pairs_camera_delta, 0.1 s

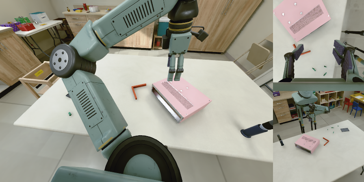R 148 -87 384, 13 66 74, -8 75 -66, 87. Base. Camera 575, 0 -66 -75

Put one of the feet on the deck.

position x=-50 y=+3 z=-3 rotation rx=-0.5 ry=+0.7 rz=+0.0 grip=+1 | base forward=+0 left=+0 turn_left=+0.0
